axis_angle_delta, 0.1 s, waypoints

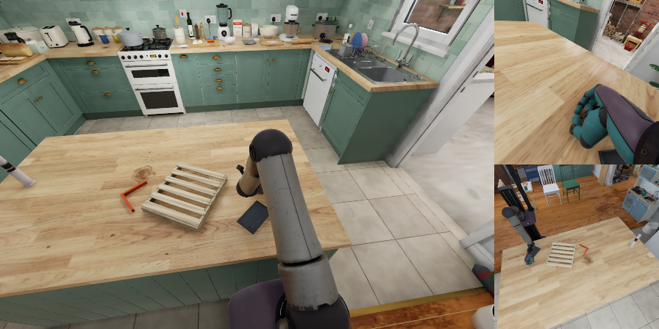R 631 6 6, 36 10 -93, 34 -94 3, 0, tips 18 37 106, 19 53 108, 6 43 69, -10 41 61, -21 40 56. Base. Camera 24 144 810, 70 -9 -71, -13 -99 0

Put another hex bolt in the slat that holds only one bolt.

position: 0.0 0.0 0.2; gripper: 0.0; thumb: 0.0 0.1 0.0; index: 0.0 -0.1 -0.1; middle: 0.0 0.0 0.0; ring: 0.0 0.0 0.1; little: 0.0 0.0 0.0
base: 0.0 0.0 0.0
